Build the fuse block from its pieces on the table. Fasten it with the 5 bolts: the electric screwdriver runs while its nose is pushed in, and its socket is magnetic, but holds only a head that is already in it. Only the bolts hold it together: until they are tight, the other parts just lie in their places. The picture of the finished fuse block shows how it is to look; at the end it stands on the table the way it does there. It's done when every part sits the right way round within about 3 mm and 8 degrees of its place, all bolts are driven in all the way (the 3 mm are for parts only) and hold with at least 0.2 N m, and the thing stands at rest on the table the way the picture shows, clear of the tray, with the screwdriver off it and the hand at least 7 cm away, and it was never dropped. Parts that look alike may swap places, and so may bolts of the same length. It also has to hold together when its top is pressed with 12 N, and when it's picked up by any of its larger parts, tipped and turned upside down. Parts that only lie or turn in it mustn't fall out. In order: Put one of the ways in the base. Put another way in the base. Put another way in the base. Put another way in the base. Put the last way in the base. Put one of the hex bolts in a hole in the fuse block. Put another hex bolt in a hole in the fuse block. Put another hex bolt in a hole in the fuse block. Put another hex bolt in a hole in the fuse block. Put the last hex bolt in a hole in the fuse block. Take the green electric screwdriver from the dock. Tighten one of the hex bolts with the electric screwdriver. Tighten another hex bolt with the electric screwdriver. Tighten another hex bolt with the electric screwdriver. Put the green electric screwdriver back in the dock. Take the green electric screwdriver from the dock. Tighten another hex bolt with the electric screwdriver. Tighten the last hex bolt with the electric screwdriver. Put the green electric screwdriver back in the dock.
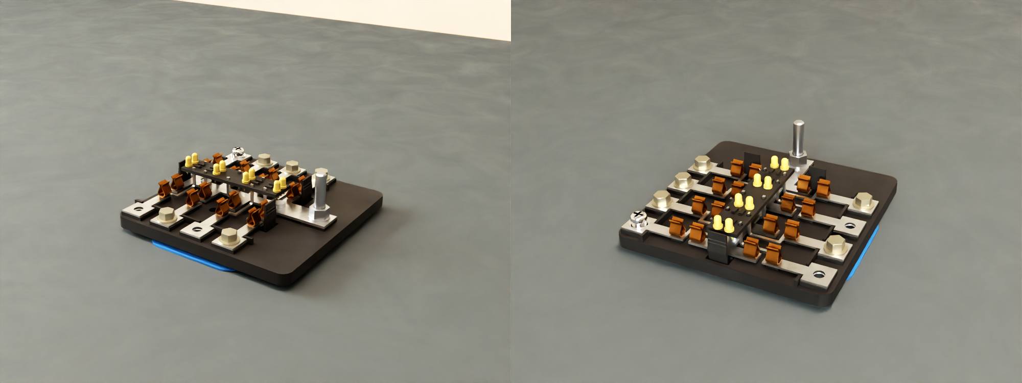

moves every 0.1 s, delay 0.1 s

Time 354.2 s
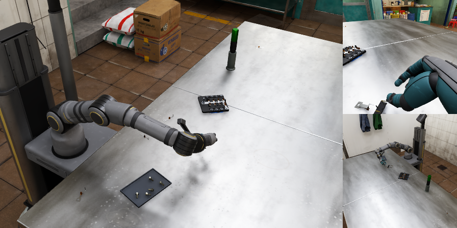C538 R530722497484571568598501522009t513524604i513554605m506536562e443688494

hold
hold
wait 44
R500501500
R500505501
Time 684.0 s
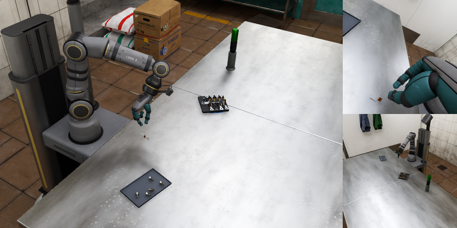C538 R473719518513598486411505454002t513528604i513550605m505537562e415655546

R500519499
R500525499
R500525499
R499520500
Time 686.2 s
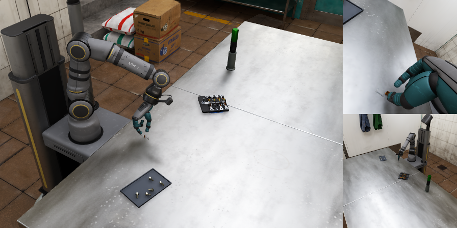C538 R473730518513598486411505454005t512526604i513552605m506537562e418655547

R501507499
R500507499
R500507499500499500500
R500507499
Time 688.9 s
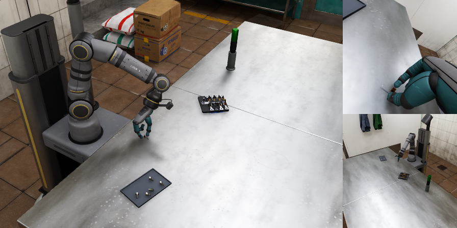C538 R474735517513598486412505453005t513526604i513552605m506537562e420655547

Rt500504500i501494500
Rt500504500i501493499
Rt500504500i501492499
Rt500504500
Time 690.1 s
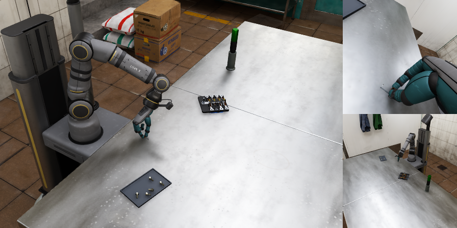C538 R474735517513598486412505453000t513532604i514546605m506537559e420655547

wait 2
R501496500i500497499
R500490500
R501480500500499500500t500502499
R502472501501497500500i500498499m500500501
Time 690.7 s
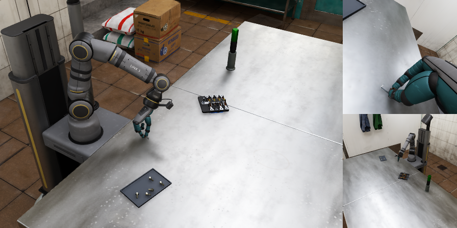C538 R474734517513598486412505453000t513531604i514546605m506537558e419655547

R507471503502493501500
R513477507503487503500t500501500i500498500
R519485510503481505500
R522490512504478506500
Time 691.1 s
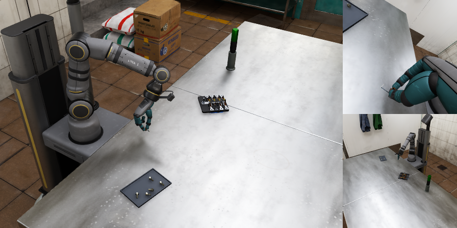C538 R476725519512599490416505446000t513531604i514546606m506537559e417655547

R523492513504477506500t500502499
R523493513505477505500t500503499
R523493513505477505500
R523493513505476505500
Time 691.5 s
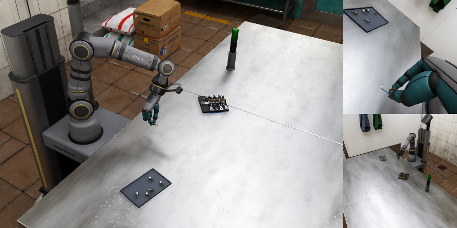C538 R482722523508600496430503428000t513531604i514546606m506537559e420655548

R523493513504476505500m500500501
R523494513503476506500
R523496513503477506500
R523497513502477506500
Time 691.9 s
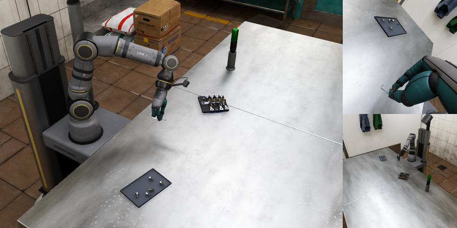C538 R490720528502600502452503412000t513531604i514546606m506537560e423656549

R523498513502477506500
R523498514501477506500
R523498514501477507500t501502500
R524499514500477507500
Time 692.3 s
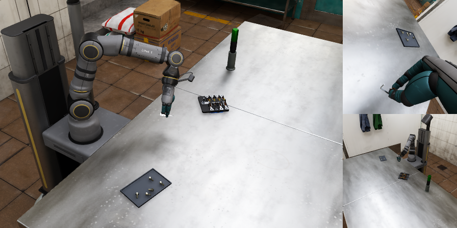C538 R497719532494600503476502403000t513531604i514546606m506537560e427657551

R524499514500476507500
R524500514500476507500
R523500514500476506500
R523500514499477506500
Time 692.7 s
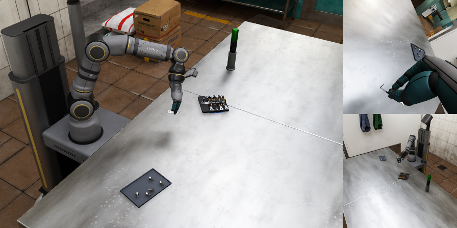C538 R506719537484599500505501400000t513531605i514546606m506537560e432659553

R522500515499477506500
R522500515498477506500
R522500515498477506500t500502499
R523500515497477505500
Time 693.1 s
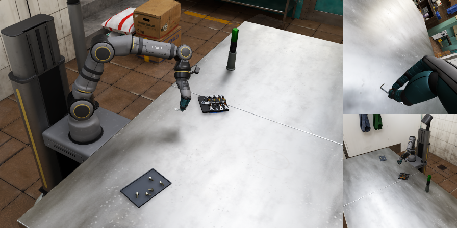C538 R512719542478597494528501404000t513531605i514546606m506537560e435661554

R523500514496477505500
R523500514496476505500
R523500514496476505500i500497499
R523500515496476505500
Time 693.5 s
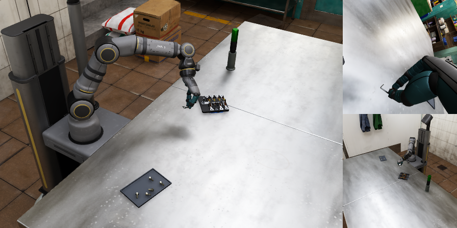C538 R520719547475595483555499416000t513531604i514546606m506537560e440663556

R522501515495477505500t500502500
R522501515495477505500
R521501515495477504500
R521502514495477503500
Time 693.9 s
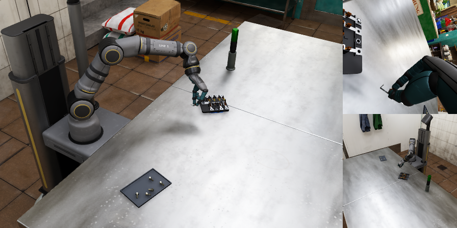C538 R528719552475592471575499434000t513531605i514545606m506537560e443666558

R521502515494476502500
R521503515494476502500
R521504515493476502500
R521504515494477502500
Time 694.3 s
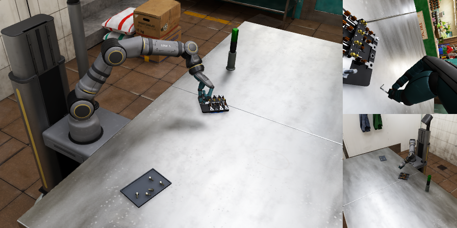C538 R534720556481590460588498453000t513531605i514545606m506537560e444667559

R521505515494477501500
R521505515494477501500
R520505514493477501500
R519504513494478501500
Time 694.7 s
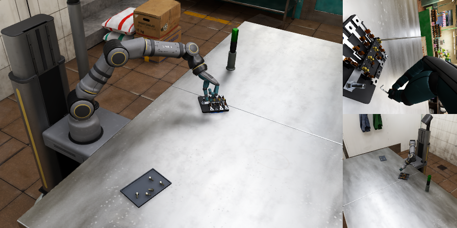C538 R542721561491586450597498477000t513531605i514545606m506537560e446668560

R516504511495481501500
R513505508496485501500
R509507506497490500500
R505509503498494500500
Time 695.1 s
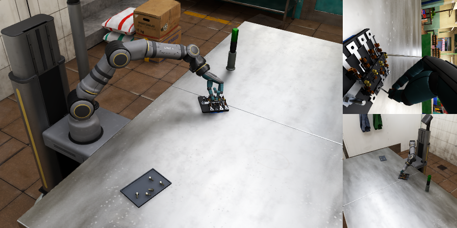C538 R548723566502582443600499502000t513531605i514545606m506537560e448670560

R502508501
Ri500498499
R500502499
hold
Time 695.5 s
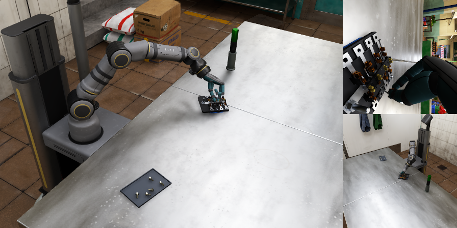C538 R549726566504581442600498505000t513531605i514545606m506537560e449670560

hold
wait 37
R500500499
R499502499499499499500
R499504499497499499500
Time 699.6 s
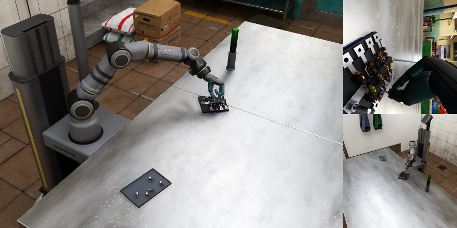C538 R549726566504581442600498505000t513531605i514545605m506537560e449670560

R499505500495499498500
R499506500494499498500
R499507500
R499506499497499499500
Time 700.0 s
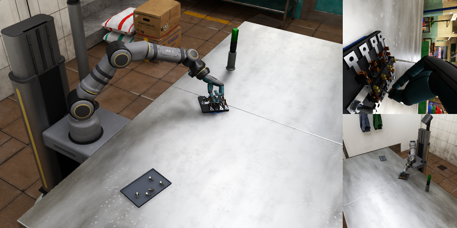C538 R549728566507578438600497507000t513531605i514545605m506537560e448670562

R500504500
hold
R500500501501500500500
R499499502502500500500
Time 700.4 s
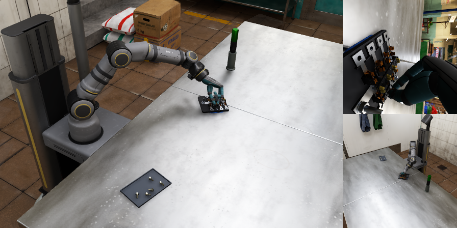C538 R549729566508577436600496507000t513531605i514545605m506537560e449671562

R499499503504500501500
R499499503505500501500
R500499501506500501500
R500499499507500501500
